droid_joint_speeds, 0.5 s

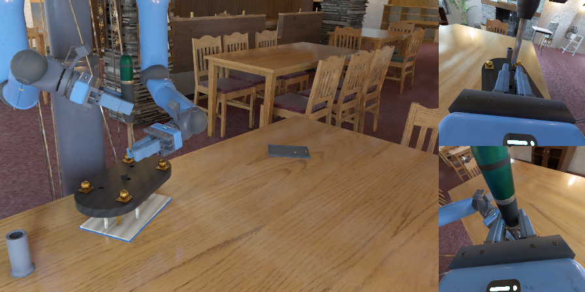R joints 3 -10 129 58 -84 126, 437 -43 296, 39 82 -41, 90 -43 0, 30. L joints -6 -8 94 82 -69 89, 433 -28 169, 25 -96 -15, -97 -26 1, 16. Torso joints 724. Base. Camera 1291 -403 573, -74 55 -38, 58 81 3

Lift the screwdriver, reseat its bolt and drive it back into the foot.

[0.00, 0.00, 0.00, 0.00, 0.00, 0.00, 1.00, -0.03, 0.01, 0.00, 0.00, 0.03, 0.01, 0.89, 0.000, 0.000, 0.000, 0.000]
